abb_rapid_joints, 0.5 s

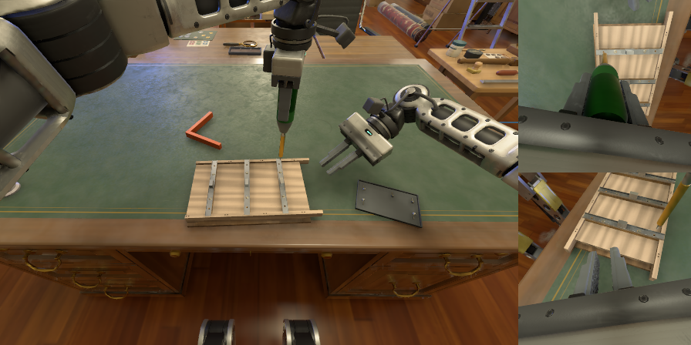R joints 58 45 -64 74 -57 87 -104, 449 -162 92, -32 75 -58, 85 49 17, 17. L joints 99 -4 -90 55 -82 94 -43, 506 -54 210, 0 0 -100, -98 20 0, 37. Torso joints 357. Base. Head 0 50. Camera 117 0 465, 64 0 -77, 0 -100 0
T_ROB_R: MoveAbsJ [58.2,44.8,-63.6,73.7,-57.4,86.7,-104.1], vmax, fine, tool0;
T_ROB_R: g_MoveTo 16.5;
T_ROB_L: MoveAbsJ [98.7,-4.0,-90.4,54.8,-82.2,94.4,-42.8], vmax, fine, tool0;
T_ROB_L: g_MoveTo 37.5;
Set_torso [356.7];
Set_base [0.0,0.0,0.0];
Set_head [-0.1,50.0];

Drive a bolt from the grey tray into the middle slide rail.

T_ROB_R: MoveAbsJ [64.0,47.1,-67.7,78.5,-71.3,90.3,-110.1], vmax, fine, tool0;
T_ROB_R: g_MoveTo 10.5;
T_ROB_L: MoveAbsJ [98.2,-4.3,-90.7,53.5,-82.6,93.9,-43.8], vmax, fine, tool0;
T_ROB_L: g_MoveTo 0.0;
Set_head [0.0,50.0];
